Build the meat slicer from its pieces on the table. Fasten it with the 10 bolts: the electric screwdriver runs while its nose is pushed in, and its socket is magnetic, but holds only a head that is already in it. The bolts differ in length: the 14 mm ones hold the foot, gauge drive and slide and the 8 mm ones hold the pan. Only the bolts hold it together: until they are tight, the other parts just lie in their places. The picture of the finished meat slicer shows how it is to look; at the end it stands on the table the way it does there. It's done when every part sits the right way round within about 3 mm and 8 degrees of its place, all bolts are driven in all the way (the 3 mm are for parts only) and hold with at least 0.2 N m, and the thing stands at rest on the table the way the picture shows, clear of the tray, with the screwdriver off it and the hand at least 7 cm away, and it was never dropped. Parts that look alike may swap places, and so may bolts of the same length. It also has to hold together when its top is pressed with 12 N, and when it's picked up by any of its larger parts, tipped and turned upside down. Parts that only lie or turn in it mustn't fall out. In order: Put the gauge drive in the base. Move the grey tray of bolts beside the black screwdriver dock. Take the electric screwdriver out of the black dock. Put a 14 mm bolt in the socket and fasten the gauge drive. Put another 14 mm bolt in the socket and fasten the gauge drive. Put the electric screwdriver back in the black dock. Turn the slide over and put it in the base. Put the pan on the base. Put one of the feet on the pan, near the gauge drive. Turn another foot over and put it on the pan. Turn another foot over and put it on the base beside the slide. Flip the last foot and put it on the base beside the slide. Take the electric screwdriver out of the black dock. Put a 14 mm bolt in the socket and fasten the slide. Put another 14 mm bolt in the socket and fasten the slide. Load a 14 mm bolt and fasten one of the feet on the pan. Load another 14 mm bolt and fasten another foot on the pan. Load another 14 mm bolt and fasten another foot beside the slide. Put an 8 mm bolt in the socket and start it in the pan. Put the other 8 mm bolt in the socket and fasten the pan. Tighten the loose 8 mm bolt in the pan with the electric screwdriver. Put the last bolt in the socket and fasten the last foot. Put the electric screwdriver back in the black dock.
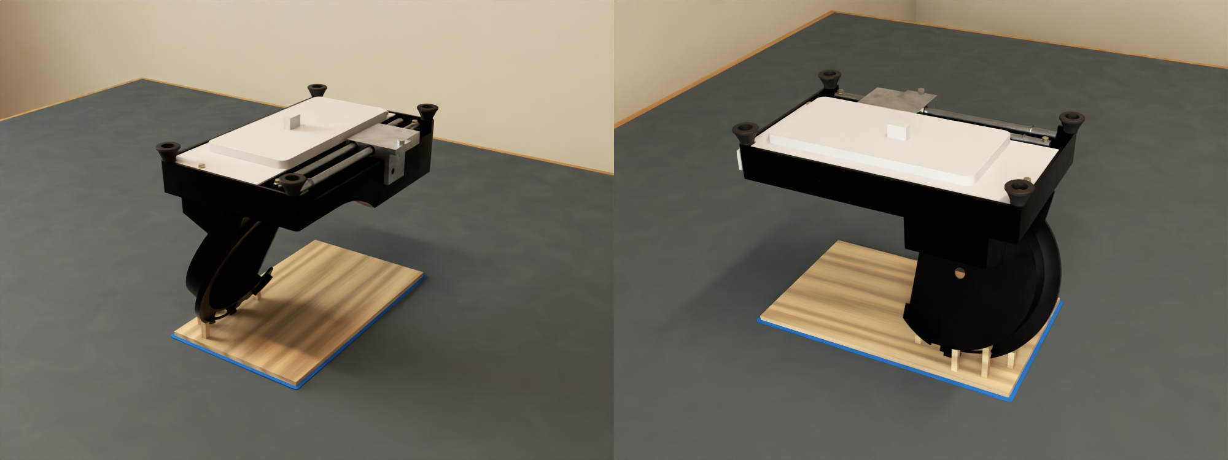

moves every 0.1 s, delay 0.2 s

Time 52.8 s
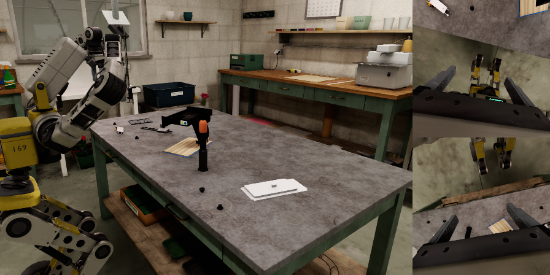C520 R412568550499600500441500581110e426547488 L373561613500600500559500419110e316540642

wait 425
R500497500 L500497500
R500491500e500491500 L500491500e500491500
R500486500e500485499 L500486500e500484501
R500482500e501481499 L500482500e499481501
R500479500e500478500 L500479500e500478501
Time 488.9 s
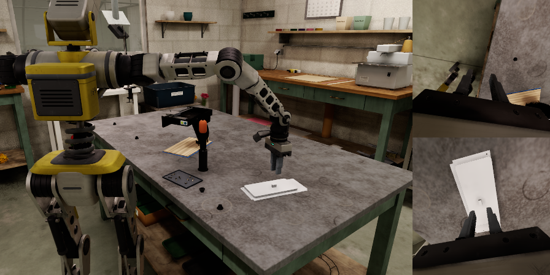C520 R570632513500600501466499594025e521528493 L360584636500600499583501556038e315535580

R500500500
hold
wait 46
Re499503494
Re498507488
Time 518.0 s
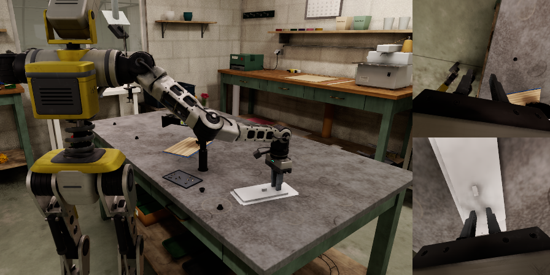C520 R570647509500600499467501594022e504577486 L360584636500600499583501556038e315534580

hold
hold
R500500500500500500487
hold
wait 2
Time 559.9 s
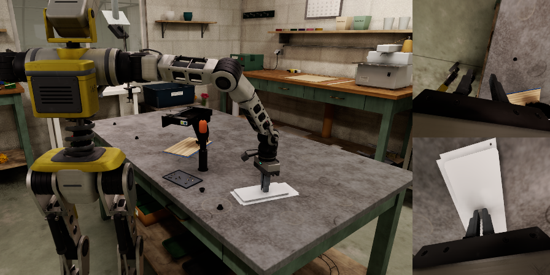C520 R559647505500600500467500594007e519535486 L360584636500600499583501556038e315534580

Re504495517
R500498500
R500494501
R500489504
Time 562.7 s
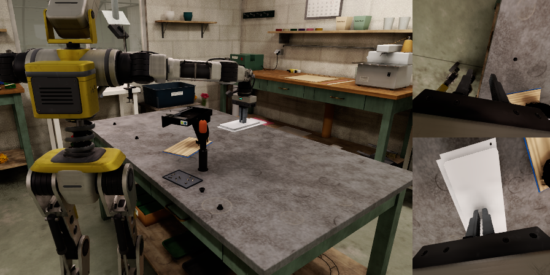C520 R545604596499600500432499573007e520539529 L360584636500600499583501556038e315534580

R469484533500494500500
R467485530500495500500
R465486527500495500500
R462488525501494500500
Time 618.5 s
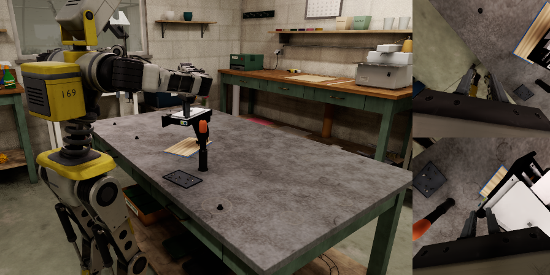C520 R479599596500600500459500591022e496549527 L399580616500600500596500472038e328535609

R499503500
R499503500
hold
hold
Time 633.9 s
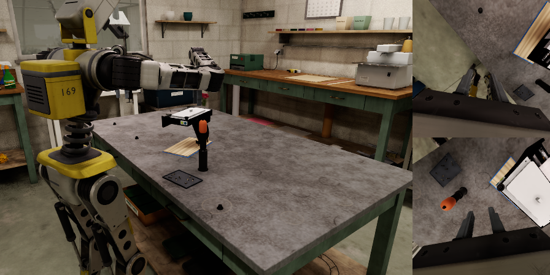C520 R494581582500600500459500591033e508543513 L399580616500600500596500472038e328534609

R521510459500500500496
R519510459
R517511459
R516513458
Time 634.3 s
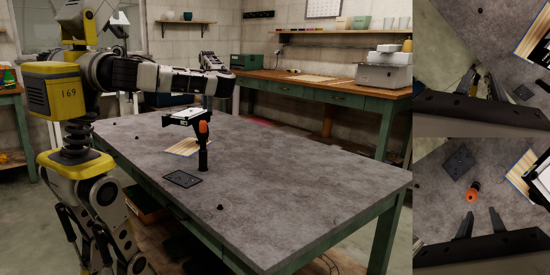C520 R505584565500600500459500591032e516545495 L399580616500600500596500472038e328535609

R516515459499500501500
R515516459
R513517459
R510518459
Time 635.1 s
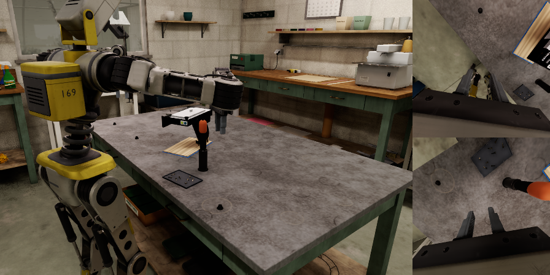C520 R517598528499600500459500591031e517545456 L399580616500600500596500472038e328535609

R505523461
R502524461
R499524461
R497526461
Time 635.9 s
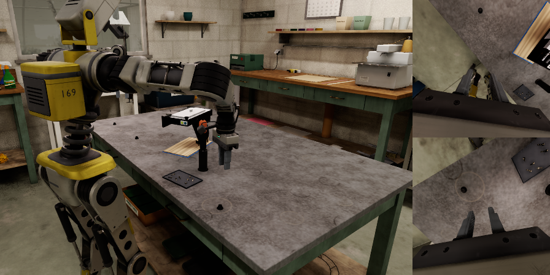C520 R518620493499600500460500592031e505532430 L399580616500600500596500472038e328535609

R494520476
R495514485
R497508492
R499503497
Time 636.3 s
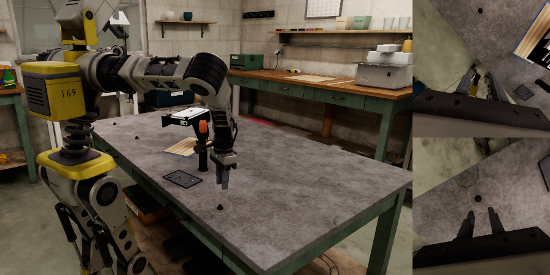C520 R516631480500600500460500592031e502528427 L399580616500600500596500472038e328535609

hold
R500500500
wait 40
R500503500
R500508500
R500514501
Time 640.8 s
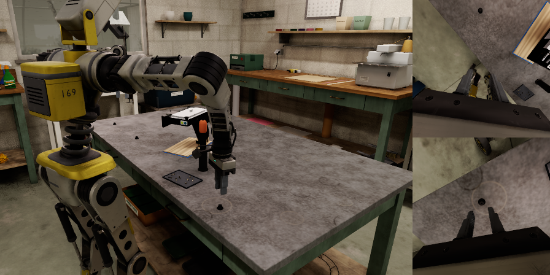C520 R515633477500600500460500592031e502528427 L399580616500600500596500472038e328535609

R499521501
R498523501
R499520501
R499516500
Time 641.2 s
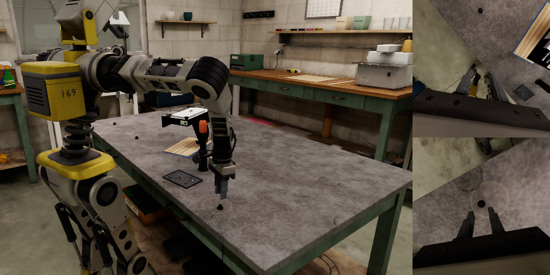C520 R515639478499600500460500592031e504532429 L399580616500600500596500472038e328535609

R499512500
R500508500500500500495
R501505500
hold
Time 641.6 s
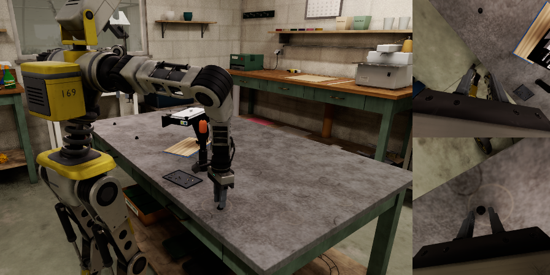C520 R514646478500600500460500592031e506537432 L399580616500600500596500472038e328535609

hold
R500500500500500500484
hold
R500501500500500500495
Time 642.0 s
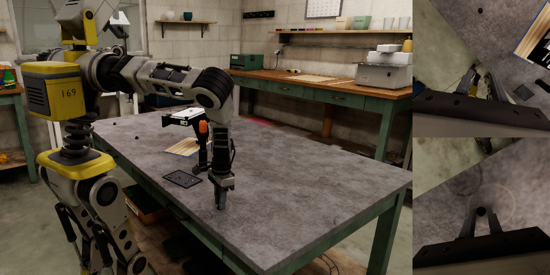C520 R515648478499600500460500592026e507537432 L399580616500600500596500472038e328535609

hold
R500500500500500500493
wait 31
R500499500 L501500499499499501500
R500496500 L503500497496497501500
R499490502500501501500 L507500494492494501500
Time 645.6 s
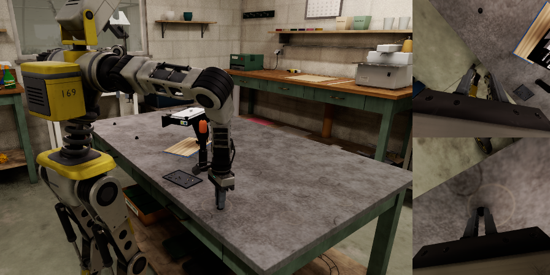C520 R515648478499600500460500592014e507538432 L399580616500600500596500473038e328535609

R497483505499502502500 L511500491488490502500
R493477510498504505500 L515499488483487503500e518499506
R488473518497506509500 L517498485479485502500
R482471526496508513500 L519498483478483501500
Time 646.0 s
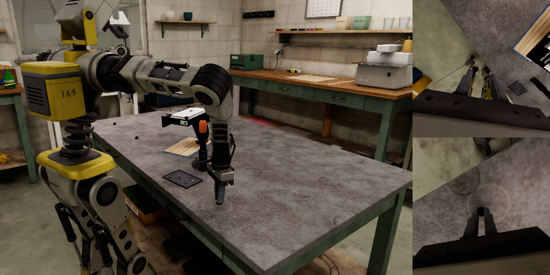C520 R514642479497600499462500593014e506535431 L403580613498599485599499484038e332536611

R478471532495510515500 L521498483477482500500
R476472536495511516500 L523497484477482498500
R475473537496511517500 L523496484478483496500
R476473537497511517500 L523496485478483495500
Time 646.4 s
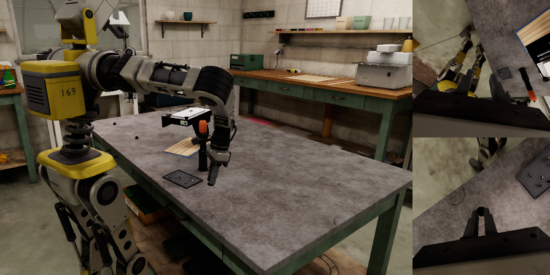C520 R505629492477597495475500597014e507536433 L412579605505588453599500510038e339538613

R477473538498511517500 L524495486478482494500
R477474539498511518500e510511523 L525495486479482492500
R476475540499512518500 L524495487479483490500
R476475540500512517500 L524494488480483489500
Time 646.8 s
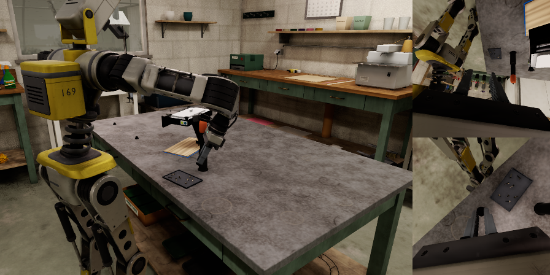C520 R495617508452588496492500600014e512543442 L423577599528566431593500537038e340544612

R476476539501511517500 L525494488481482488500e487515493
R477477539502511517500 L525494488482482486500
R477477539502511517500 L524494490482482485500
R476477540503512517500 L522494491484484485500e490532486
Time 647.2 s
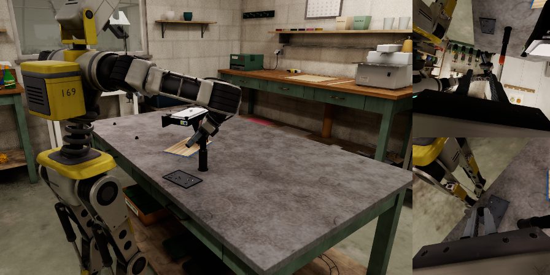C520 R484606526431572506509500600014e515548452 L434574593556537426580499560038e336551610

R475476541504512516500 L519495492487486486500e494537483
R476475541505512516500 L514496494490489489500e496532484
R477475541505511517500 L509497497494492493500
R478475542506511516500 L505498499497495496500
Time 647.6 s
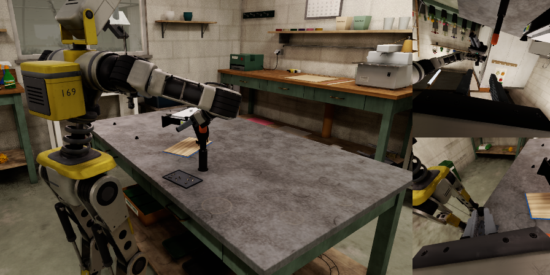C520 R474595544418552522526500596014e516552460 L443572590577507437564500577038e332564604

R479475542507512516500e498512517 L502499500
R478474541507512516500 Le501504498
R478473540508512515500e494520517
R479474538508511513500e489529516
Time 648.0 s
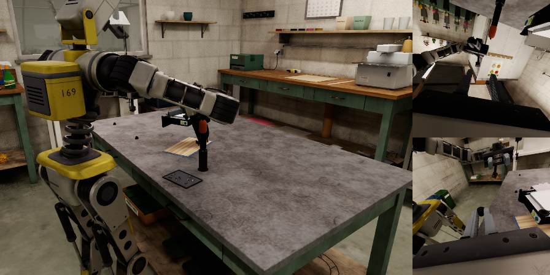C520 R464584562413528541542501591014e515558468 L445571589581500441559500581038e331569601

R482478535508510512500e485532516
R487483527507508510500e485527514
R493488518504506506500
R497493509502503503500e493510504
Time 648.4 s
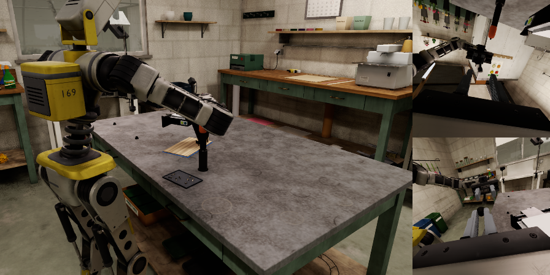C520 R455573578417505556556501583014e511569475 L445571589581500441559500581038e331570601

R499497503
hold
hold
hold
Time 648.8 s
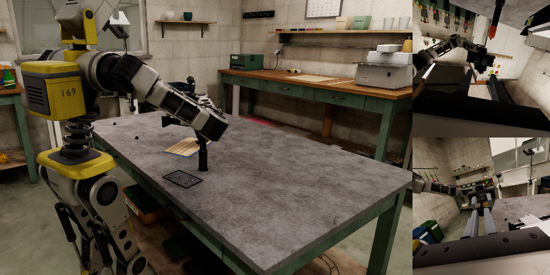C520 R454571582419500559559501581014e508574478 L445571589581500441559500581038e331570600

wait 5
B500500499
R501500499500501500500 L502500499500501500500 B500500494
R504500497500502500500 L505500497500502500500 B500500486
R508500494500503500500 L509500495500503500500 B500500477
R511500492501503501500 L511500493500503500500 B500500468
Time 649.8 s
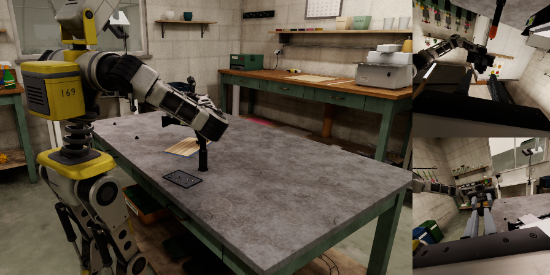C520 R455571581420500560560501580014e507574477 L446571588580500439561500580038e332570601

R511500491501503501500 L511500492500503500500 B500500459
R510500490500504500500 L511500491500504500500 B500500452
R509500491500504500500 L511500491500504500500 B500500445
R508500491500503500500 L509500492500503500500 B500500439
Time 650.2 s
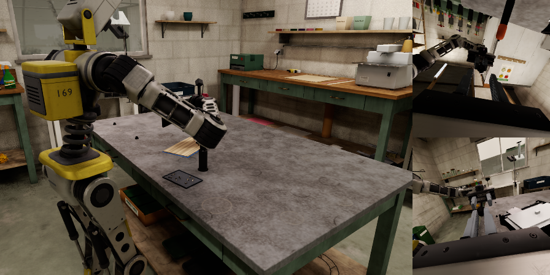C520 R468571570431499572572501569014e505574461 L460571578569500428572500569038e348571607

R506500491500503500500 L508500493500502500500 B500500433
R505500492 L506500493500502500500 B500500429
R504500493500502500500 L505500493500502500500 B500500425
R503500494500502500500 L504500494500502500500 B500500422
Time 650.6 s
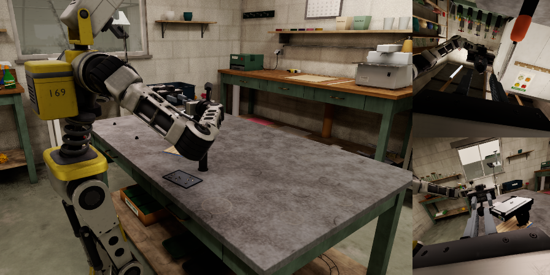C520 R484571549451500587587501549014e495573435 L478571560550500413587500550038e375573612

R502500495500502500500 L503500495500502500500 B500500420
R502500496 L501500496 B500500420
L500500498 B500500421
B500500422
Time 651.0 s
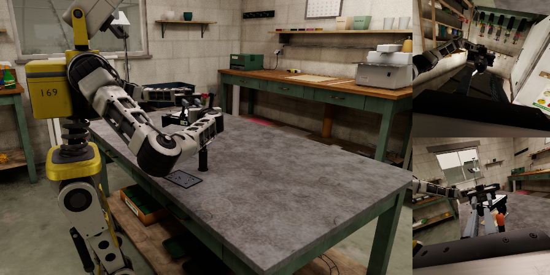C520 R494571523476500597597501524014e475572409 L492571535524500403597500524038e406573612

L500500501 B500500424
R500500502 L500500502 B500500427
R500500505500499500500 L500500504500499500500 B500500432
R500500507500498500500 L499500507500498500500 B500500437
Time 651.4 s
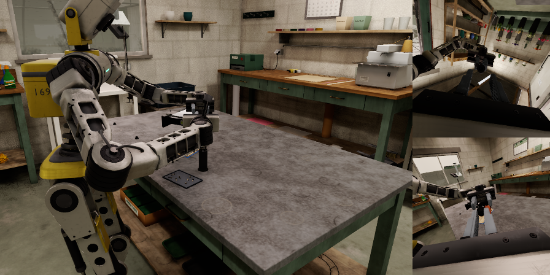C520 R498571498500500600600501500014e452572392 L498571510500500400600500500038e434573605

R500500508500498500500 L499500508500497500500 B500500443
R500500509500498500500 L500499509500497500500 B500500449
R501500510500497500500 L500500511500497500500 B500500457
R502500511500497500500 L500500512500497500500 B500500465
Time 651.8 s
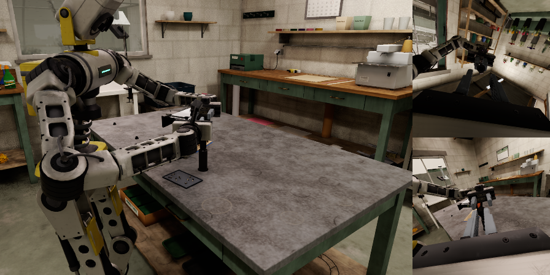C520 R496571481516500599599501484014e432572384 L498571493485500401599500485038e452573597

R502500513500496500500 L501500513500497500500 B500500473
R502500513500496500500 L501500513500497500500 B500500482
R503500514500496500500 L501500514500496500500 B500500491
R503500514500497500500 L501500514500496500500
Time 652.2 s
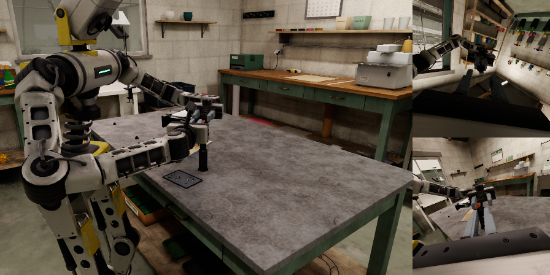C520 R495571476520499598598501480014e424574383 L498571487479500402598500479038e460572594

R502500512500497500500 L501500512500497500500
R501500508 L501500508500498500500
R501500504500499500500 L500500504
hold
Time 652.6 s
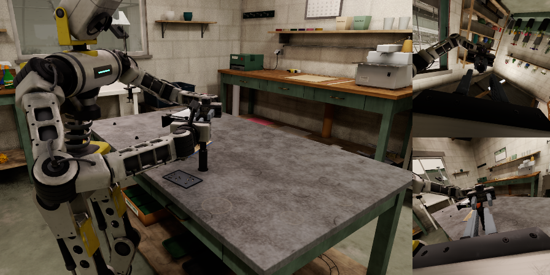C520 R496571481516499599599501484014e427575386 L498571492484500401599500484038e457571598

hold
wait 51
L500500499
L499500495
L498499491e501507493
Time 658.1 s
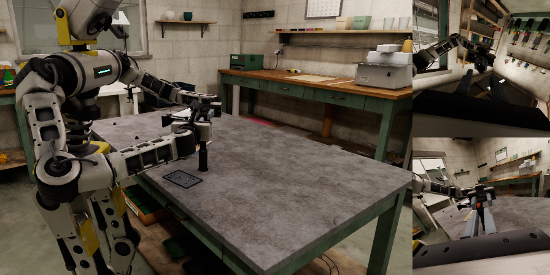C520 R496571481516499599599501484014e428575387 L498571493484500401599500484038e457571599

L497499486
L497500484
L498500486
L498500489
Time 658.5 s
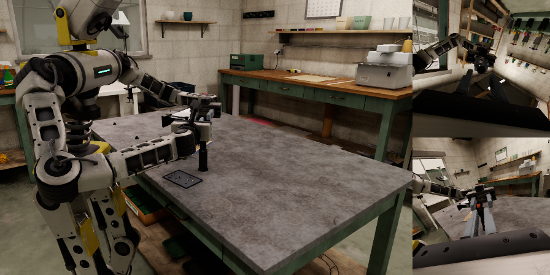C520 R496571481516499599599500484014e428575387 L498571489484500401599500484038e457573596

L498500491
L499501493500500500494
L499501496
L500500498
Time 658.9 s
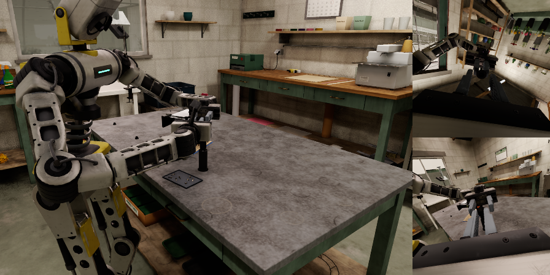C520 R496571481516499599599501484014e428575387 L497571483484500401599500484038e459574593

hold
hold
L500501500500500500479
hold
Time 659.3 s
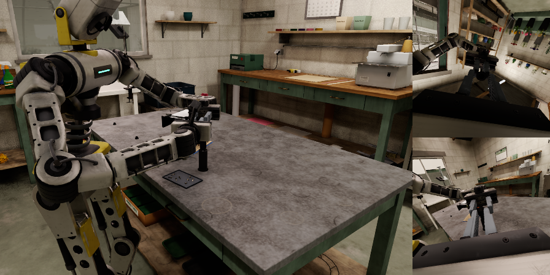C520 R496571481516499599599501484014e428575387 L497571482484500401599500484032e460575592

hold
hold
L500500501500500500490
hold
hold
L500500500
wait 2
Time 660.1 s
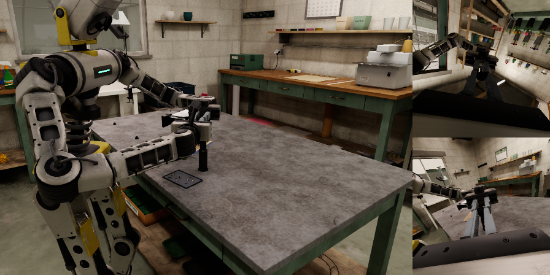C520 R496571481516499599599501484014e428575387 L497571482484500401599500484022e460575592

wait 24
R500500500500500500514
R500500500500500500510
hold
hold
R500500499500500500507
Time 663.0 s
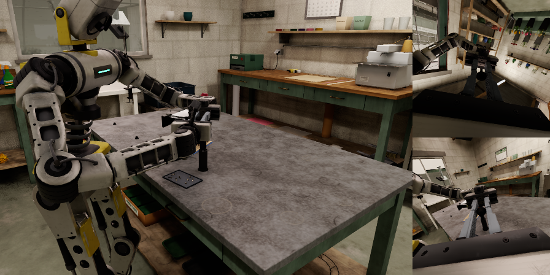C520 R496571481516499599599501484024e428575387 L497571482484500401599500484022e460575592

R500500497
R499500492 L500500501
R497500486
R495501479499499500500 L500500504501500500500
